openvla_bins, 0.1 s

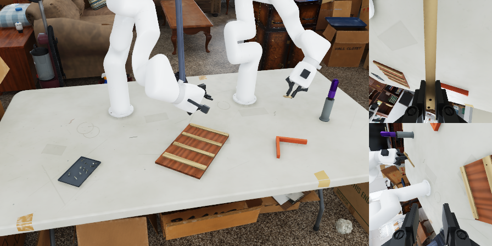R 80 -84 1261, 69 14 71, -44 86 27, 35. L 516 -146 1529, -50 85 15, 86 51 -8, 12. Camera 861, 0 -83 -56

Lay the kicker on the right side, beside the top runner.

136 126 128 141 133 124 101 113 131 116 127 111 137 1
